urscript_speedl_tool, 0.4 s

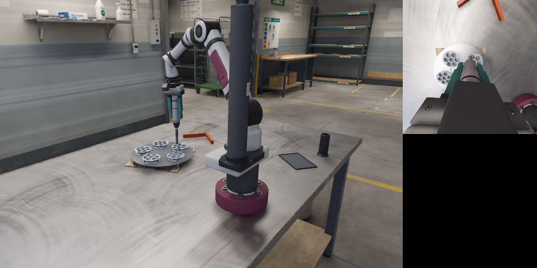R -113 335 1215, 5 99 11, 92 0 -38, 32. Camera 510, 0 33 94, 100 1 0

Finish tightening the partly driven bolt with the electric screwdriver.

speedl(in_tool([-0.001, 0.000, 0.003, 0.00, 0.00, 0.00]), a=5)
rq_move(255)
